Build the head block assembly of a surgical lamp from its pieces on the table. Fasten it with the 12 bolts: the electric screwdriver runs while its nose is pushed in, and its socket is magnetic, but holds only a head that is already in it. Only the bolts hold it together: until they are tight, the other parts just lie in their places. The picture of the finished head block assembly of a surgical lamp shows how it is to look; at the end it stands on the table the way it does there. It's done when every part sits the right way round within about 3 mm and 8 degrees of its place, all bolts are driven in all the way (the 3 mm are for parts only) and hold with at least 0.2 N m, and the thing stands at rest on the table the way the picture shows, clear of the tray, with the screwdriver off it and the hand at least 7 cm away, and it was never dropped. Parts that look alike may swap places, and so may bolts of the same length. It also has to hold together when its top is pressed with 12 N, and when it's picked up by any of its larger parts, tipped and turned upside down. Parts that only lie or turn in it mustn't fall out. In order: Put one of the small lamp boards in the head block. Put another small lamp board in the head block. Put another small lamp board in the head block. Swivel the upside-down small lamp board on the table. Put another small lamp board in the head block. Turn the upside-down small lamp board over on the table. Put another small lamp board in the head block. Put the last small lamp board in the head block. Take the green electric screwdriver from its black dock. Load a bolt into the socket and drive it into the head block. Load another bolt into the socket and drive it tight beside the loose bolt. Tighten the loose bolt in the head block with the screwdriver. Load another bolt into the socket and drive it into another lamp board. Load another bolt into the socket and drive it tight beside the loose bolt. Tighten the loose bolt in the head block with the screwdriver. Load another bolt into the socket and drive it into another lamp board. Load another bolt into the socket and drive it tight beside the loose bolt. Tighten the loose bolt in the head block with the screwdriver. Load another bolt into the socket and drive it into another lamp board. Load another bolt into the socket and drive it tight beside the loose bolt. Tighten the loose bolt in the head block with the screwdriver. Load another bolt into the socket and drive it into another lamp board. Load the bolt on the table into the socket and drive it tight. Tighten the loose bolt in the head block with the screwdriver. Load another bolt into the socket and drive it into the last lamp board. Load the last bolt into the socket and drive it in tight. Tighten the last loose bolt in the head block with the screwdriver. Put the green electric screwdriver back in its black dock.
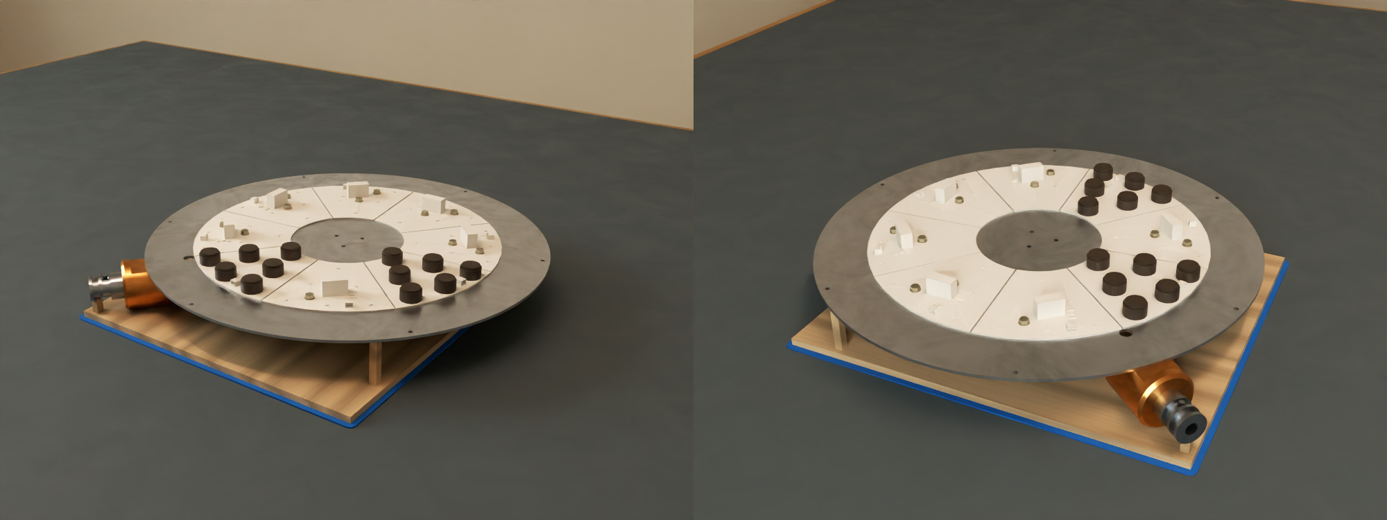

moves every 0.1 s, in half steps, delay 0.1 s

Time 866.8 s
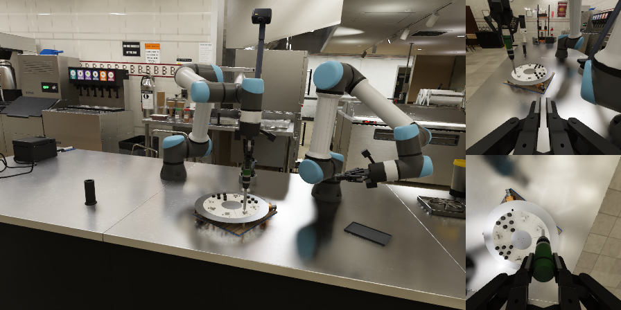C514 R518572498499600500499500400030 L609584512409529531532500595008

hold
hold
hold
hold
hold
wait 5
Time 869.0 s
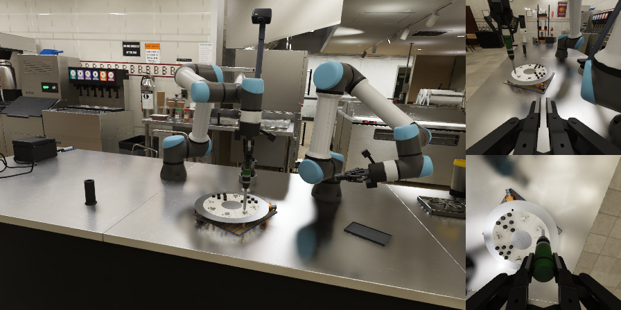C514 R518572498499600500499500400030 L609584512409529531532500595008

hold
hold
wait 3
R498504500
R496514499
R494518499
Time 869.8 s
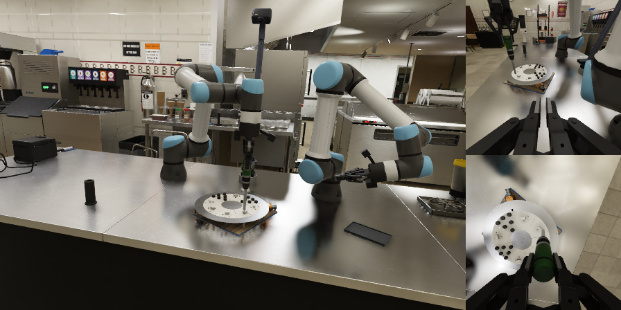C514 R517574498499600500499500400030 L609584512409529531532500595008

R496514499
R498508498
R498506500
R498504500
hold
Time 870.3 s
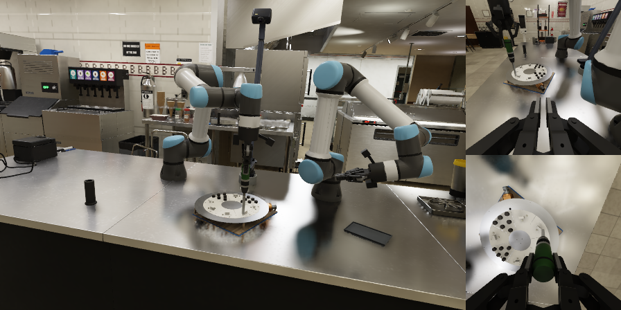C514 R517577498499600500499500400030 L609584512409529531532500595008

hold
hold
hold
hold
hold
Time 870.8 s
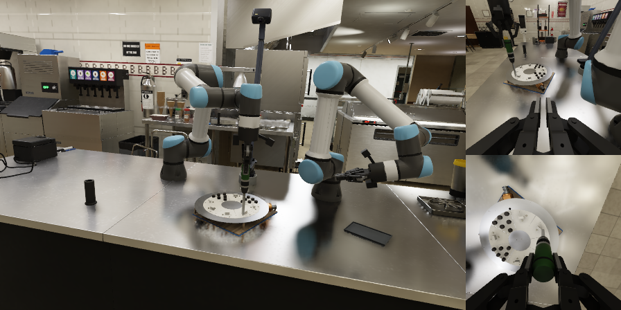C514 R517577498499600500499500400030 L609584512409529531532500595008

hold
R500500500
hold
R500502500
R500502500
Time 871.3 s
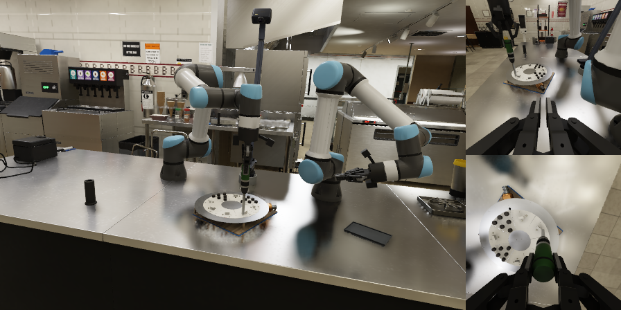C514 R517577498499600500499500400030 L609584512409529531532500595008

R500502498
R503502497
hold
R503500503
R501500504
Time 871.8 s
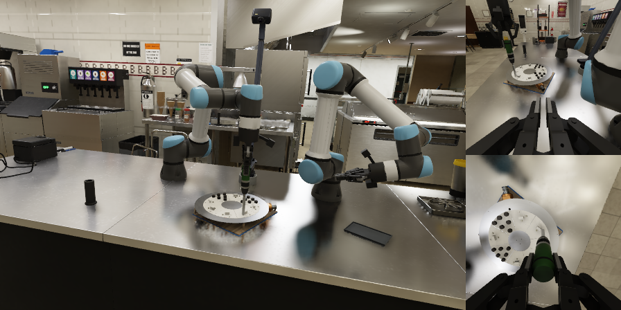C514 R517578498499600500499500400030 L609584512409529531532500595008

R497500503498500500500
R496500501
R497500497
R499500496
R503500497
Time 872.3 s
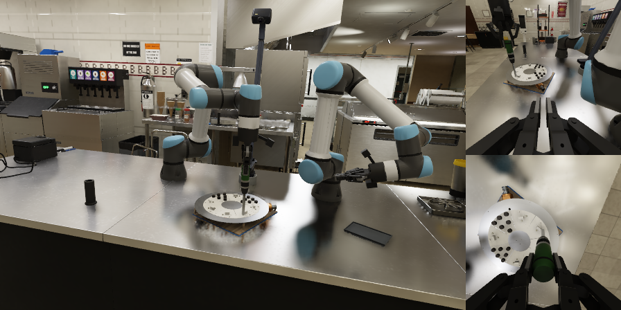C514 R517578498500600500499500400030 L609584512409529531532500595008

hold
R502500502
R500500502
R498500500
hold
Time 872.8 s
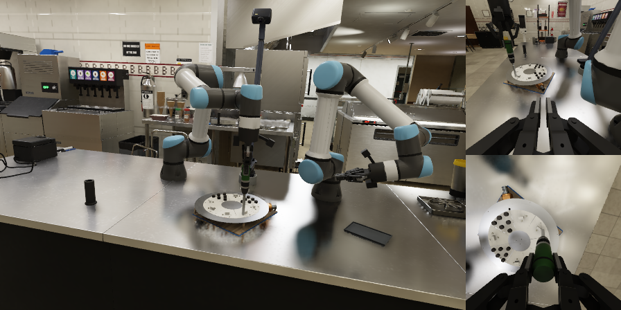C514 R517578498499600500499500400030 L609584512409529531532500595008

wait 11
R500504500
R500506500
R500510500
R500510500
R500510500
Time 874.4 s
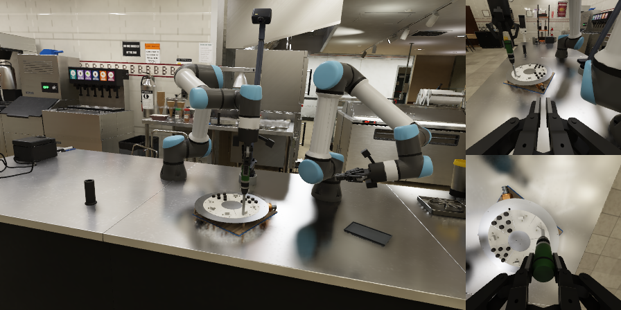C514 R517578498499600500499500400030 L609584512409529531532500595008

R500510500
hold
hold
hold
hold
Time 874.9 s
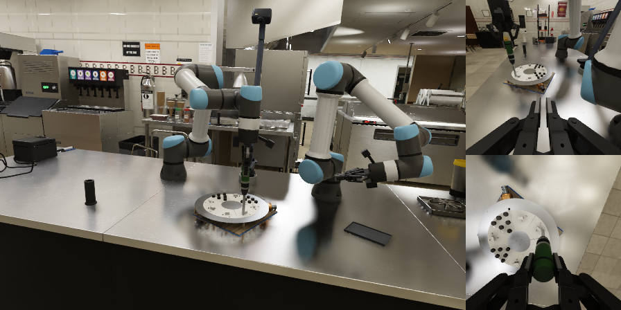C514 R517579498499600500499500400030 L609584512409529531532500595008

hold
R500508498
hold
hold
R498508500
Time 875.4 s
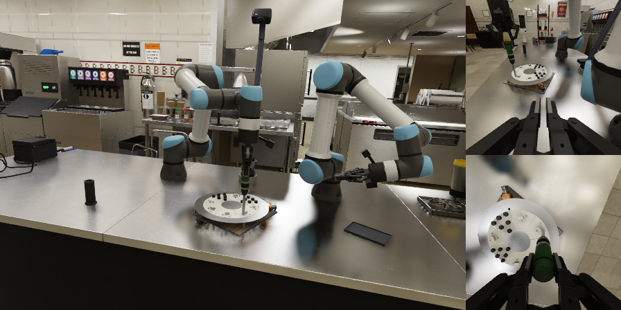C514 R517579498499600500499500400030 L609584512409529531532500595008

hold
R500508500
hold
hold
hold
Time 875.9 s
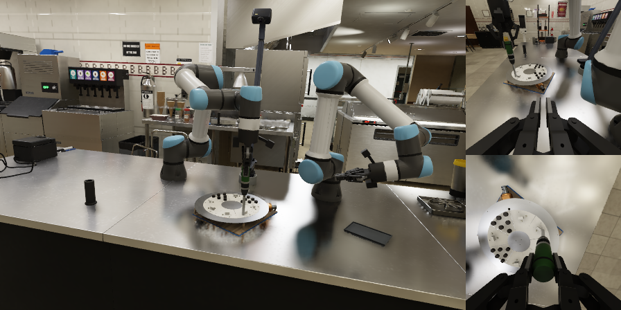C514 R517579498499600500499500400030 L609584512409529531532500595008

hold
hold
R498508500
hold
R500508500
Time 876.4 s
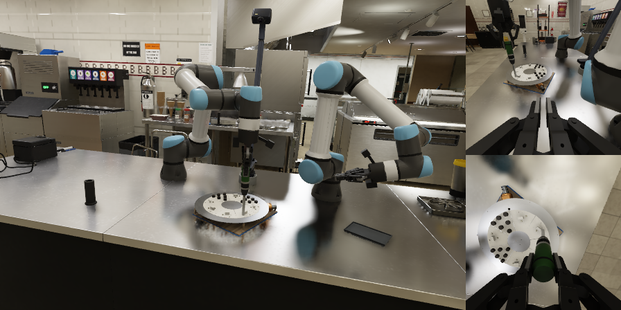C514 R517579498499600500499500400030 L609584512409529531532500595008

R500508500
hold
R498508500
hold
hold
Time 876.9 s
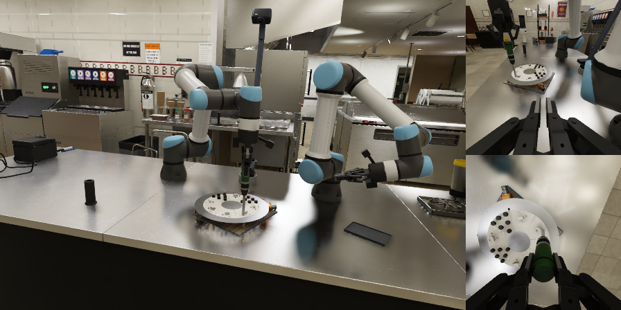C514 R517579498499600500499500400030 L609584512409529531532500595008

hold
hold
hold
R500508500
hold
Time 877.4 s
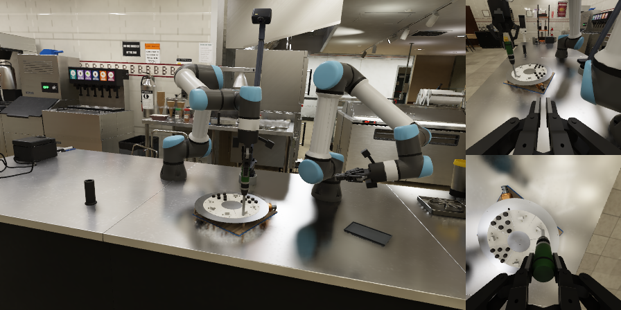C514 R517579498500600500499500400030 L609584512409529531532500595008

R500510500
hold
hold
hold
hold
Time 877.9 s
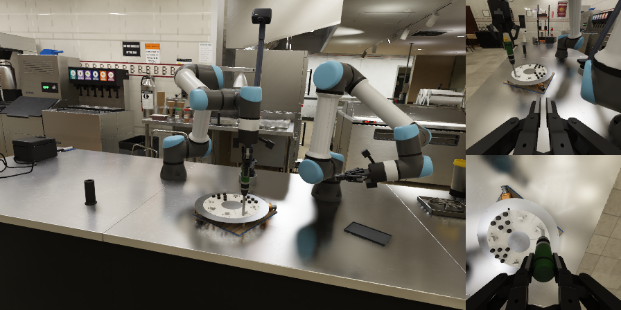C514 R517579498499600500499500400030 L609584512409529531532500595008

hold
hold
hold
hold
R498498500
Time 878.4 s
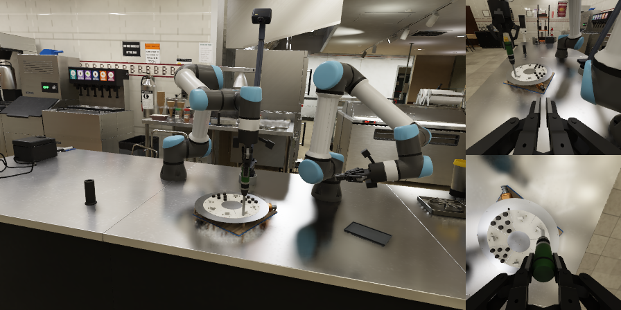C514 R517579498499600500499500400030 L609584512409529531532500595008

R498484500
R498478508
R502472521
R502480527
R500496527
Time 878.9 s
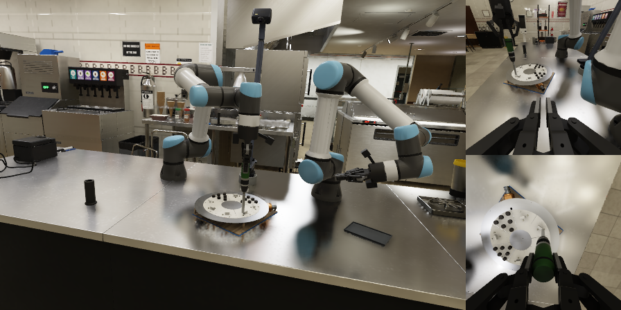C514 R517575500499600499499499400030 L609584512409529531532500595008

R500508518
R502512509
R502514502
R500512500
R500510500
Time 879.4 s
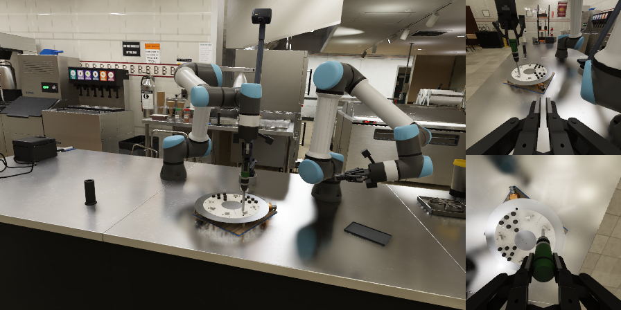C514 R517577504499600500499499400030 L609584512409529531532500595008

R500510500
R500512500
R500514500
R500514500
hold
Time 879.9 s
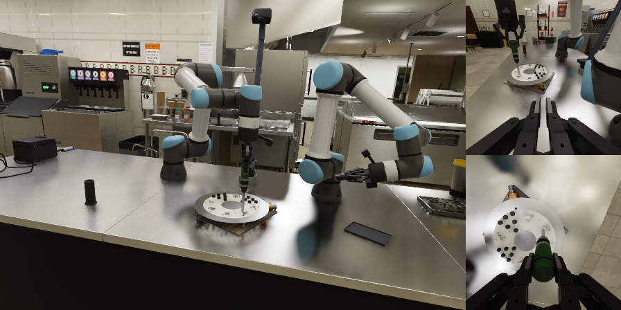C514 R517578504498600499499499400030 L609584512409529531532500595008

hold
hold
R500510500
hold
hold
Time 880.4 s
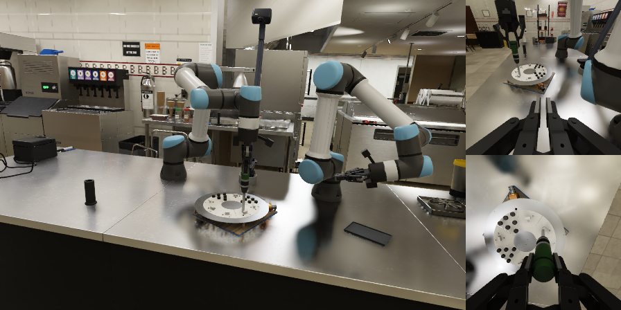C514 R517579504499600500499500400030 L609584512409529531532500595008

hold
hold
hold
hold
hold
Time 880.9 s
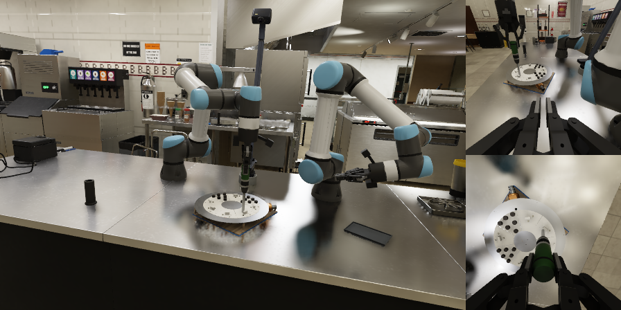C514 R517579504499600500499500400030 L609584512409529531532500595008

hold
hold
hold
hold
R498508500
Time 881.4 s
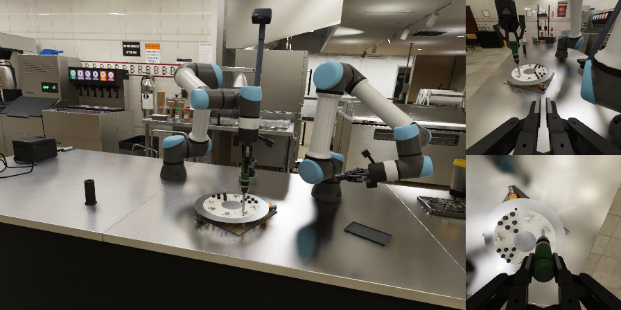C514 R517579504499600500499500400030 L609584512409529531532500595008

hold
hold
R498508500
hold
hold
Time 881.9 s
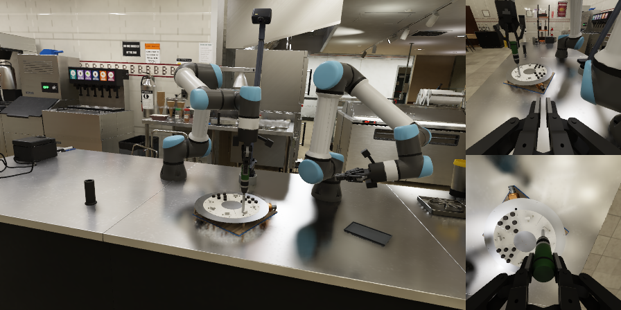C514 R517579504499600500499500400030 L609584512409529531532500595008

R500508500
hold
hold
hold
hold
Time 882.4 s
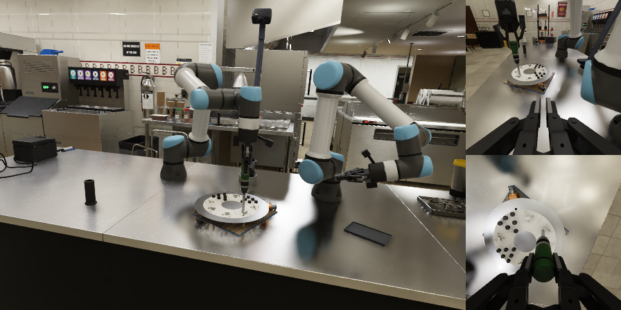C514 R517579504499600500499500400030 L609584512409529531532500595008

hold
hold
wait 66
R498506500
R500492500
R498472500
